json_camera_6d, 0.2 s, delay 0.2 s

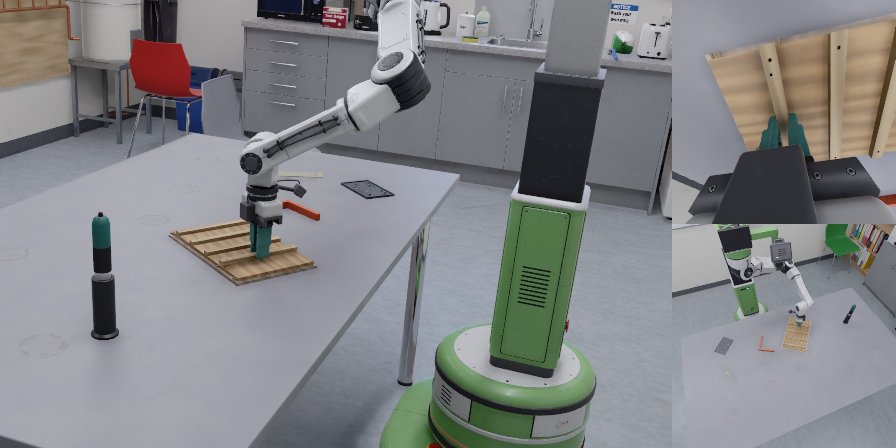R -168 58 1720, -7 94 34, -60 -31 74, 15. Base. Camera 682, 7 -94 -34
{"arm": {"position": [-0.168, 0.058, 1.720], "rotation": [-0.798, 0.147, -0.584, -0.598, -0.311, 0.739], "gripper": 0.015}, "base": [0.000, 0.000, 0.000]}

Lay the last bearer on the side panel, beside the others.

{"arm": {"position": [-0.168, 0.060, 1.720], "rotation": [-0.798, 0.149, -0.584, -0.598, -0.306, 0.740], "gripper": 0.010}, "base": [0.000, 0.000, 0.000]}
